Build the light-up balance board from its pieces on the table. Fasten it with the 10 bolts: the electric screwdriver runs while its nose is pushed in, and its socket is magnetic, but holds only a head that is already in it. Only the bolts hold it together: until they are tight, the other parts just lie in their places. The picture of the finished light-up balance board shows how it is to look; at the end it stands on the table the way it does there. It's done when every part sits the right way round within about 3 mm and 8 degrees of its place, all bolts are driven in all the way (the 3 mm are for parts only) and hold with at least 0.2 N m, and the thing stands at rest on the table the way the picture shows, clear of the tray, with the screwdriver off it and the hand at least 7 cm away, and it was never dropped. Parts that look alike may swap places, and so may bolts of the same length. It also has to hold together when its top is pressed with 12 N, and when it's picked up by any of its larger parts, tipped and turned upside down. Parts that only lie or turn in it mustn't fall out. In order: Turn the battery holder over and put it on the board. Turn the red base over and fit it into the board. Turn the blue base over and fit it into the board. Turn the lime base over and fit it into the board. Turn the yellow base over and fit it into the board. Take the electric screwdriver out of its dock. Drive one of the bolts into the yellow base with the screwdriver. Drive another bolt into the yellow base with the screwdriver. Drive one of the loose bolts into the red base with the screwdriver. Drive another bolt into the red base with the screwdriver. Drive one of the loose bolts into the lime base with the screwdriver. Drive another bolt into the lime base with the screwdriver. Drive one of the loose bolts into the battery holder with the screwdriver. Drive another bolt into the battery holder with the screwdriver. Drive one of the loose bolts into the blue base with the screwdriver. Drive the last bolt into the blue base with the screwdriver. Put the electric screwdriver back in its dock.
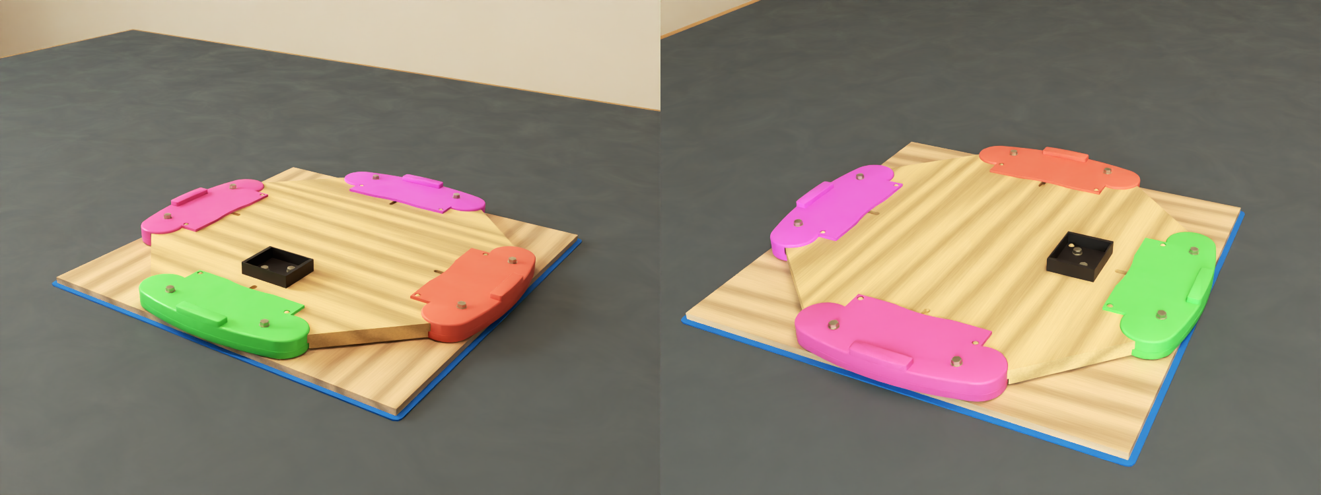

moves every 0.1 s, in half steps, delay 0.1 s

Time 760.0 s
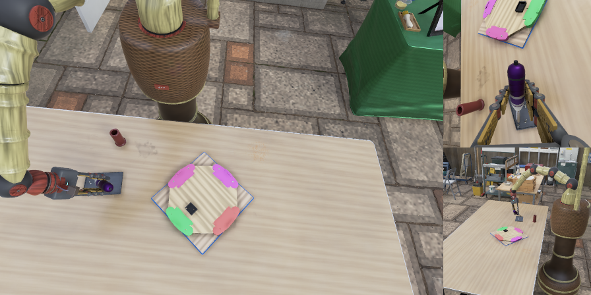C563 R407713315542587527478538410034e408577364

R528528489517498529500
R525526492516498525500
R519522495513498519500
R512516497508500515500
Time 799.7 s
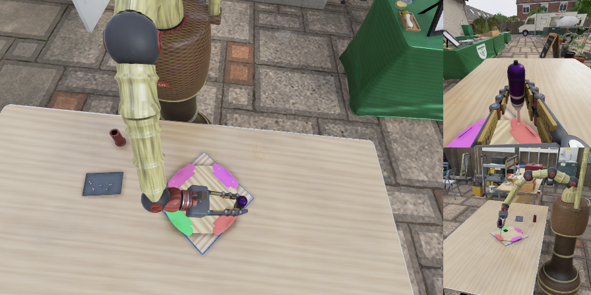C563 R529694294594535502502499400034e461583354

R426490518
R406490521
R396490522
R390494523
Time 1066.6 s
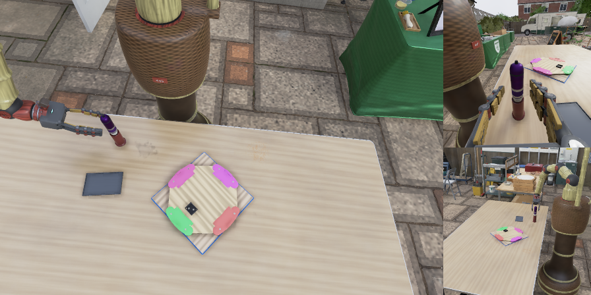C563 R393699373594535502502500400062e369582400

R447450501
R461456501
R474468502
R490482502
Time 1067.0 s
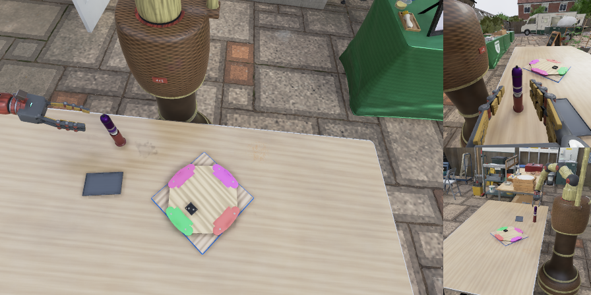C563 R382690373593536502502500400062e366578403

hold
hold
hold
R502496501
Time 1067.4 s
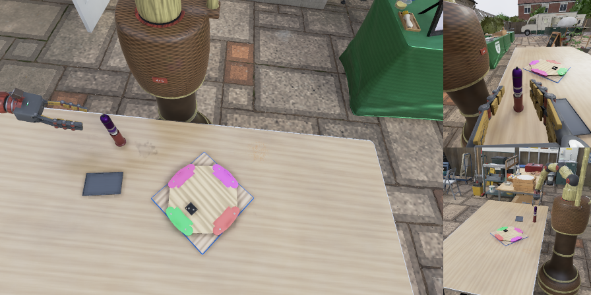C563 R381689373593535502502500400062e366577403

hold
hold
hold
hold
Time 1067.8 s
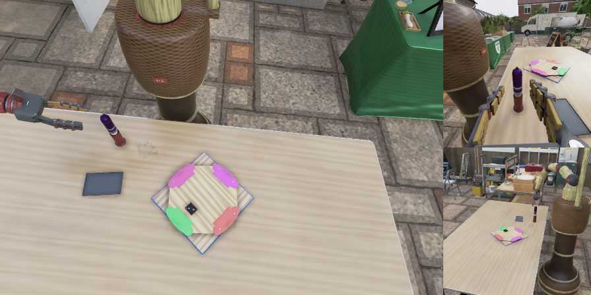C563 R381689373594535502502500400062e365577403

hold
hold
hold
hold
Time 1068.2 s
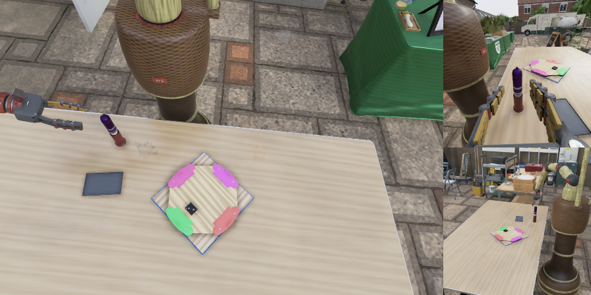C563 R381689373594535502502500400062e365577403

done
